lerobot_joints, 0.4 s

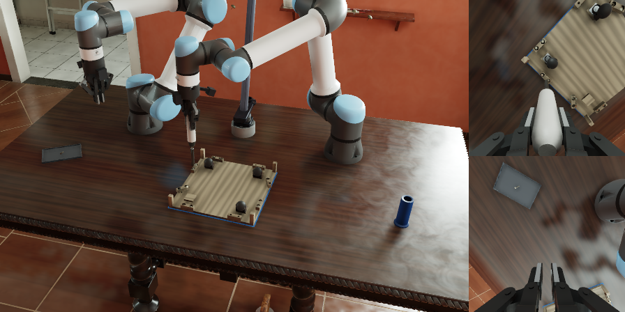R joints -35 -36 125 89 90 -95, 338 -450 276, 0 0 -100, -87 50 0, 11. L joints 50 15 92 107 90 1, 334 -112 221, 1 0 -100, 75 66 1, 29. Camera 1724 401 1075, -80 -20 -56, -25 97 1
{"right_j1.pos": -34.7, "right_j2.pos": -35.6, "right_j3.pos": 124.5, "right_j4.pos": 88.9, "right_j5.pos": 89.9, "right_j6.pos": -94.7, "right_grip.pos": 13, "left_j1.pos": 50.0, "left_j2.pos": 14.6, "left_j3.pos": 92.4, "left_j4.pos": 107.5, "left_j5.pos": 90.3, "left_j6.pos": 1.3, "left_grip.pos": 34}

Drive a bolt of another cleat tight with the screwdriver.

{"right_j1.pos": -34.7, "right_j2.pos": -35.6, "right_j3.pos": 124.5, "right_j4.pos": 88.9, "right_j5.pos": 89.9, "right_j6.pos": -94.7, "right_grip.pos": 13, "left_j1.pos": 51.3, "left_j2.pos": 14.0, "left_j3.pos": 92.0, "left_j4.pos": 106.5, "left_j5.pos": 90.3, "left_j6.pos": 2.6, "left_grip.pos": 23}
